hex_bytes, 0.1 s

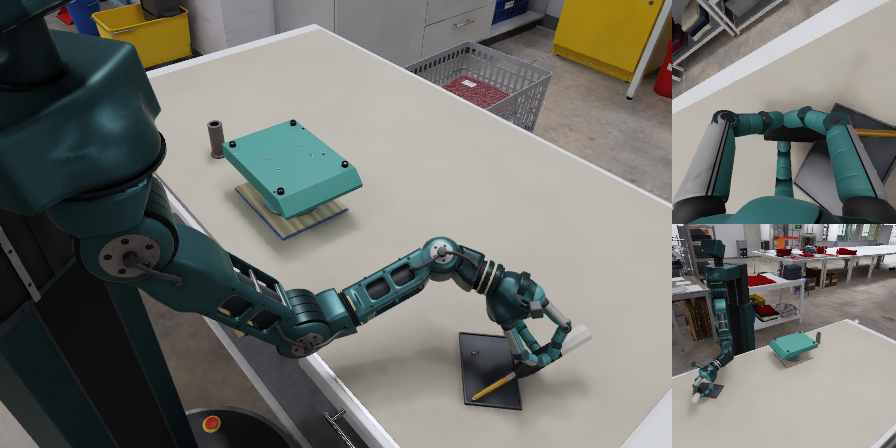R 360 740 493, 54 67 -51, -76 65 6, 15, tips 0 -8 143, 6 3 144, -28 16 153. Base. Camera 813, 0 67 74, 100 -1 0

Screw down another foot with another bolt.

800800800800800800FF3800800800800800800800800800800800800
